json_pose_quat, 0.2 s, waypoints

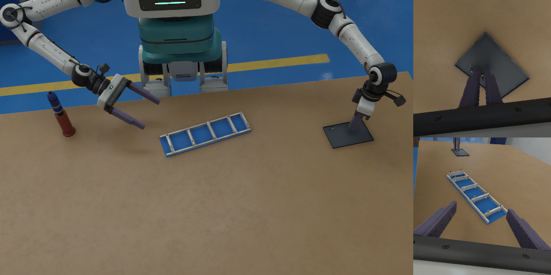R 391 -93 853, 33 84 -42, 93 -36 0, 109. L 423 611 781, -6 -11 -99, 90 -44 0, 11. Base. Camera 1350 150 1920, -62 -3 -78, 1 100 -5
{"right": {"position": [0.391, -0.093, 0.853], "rotation": [0.304, -0.696, -0.476, -0.443], "gripper": 0.109}, "left": {"position": [0.423, 0.611, 0.781], "rotation": [0.032, 0.847, 0.528, -0.053], "gripper": 0.011}, "base": [0.000, 0.000, 0.000]}

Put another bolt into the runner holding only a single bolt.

{"left": {"position": [0.423, 0.611, 0.778]}}
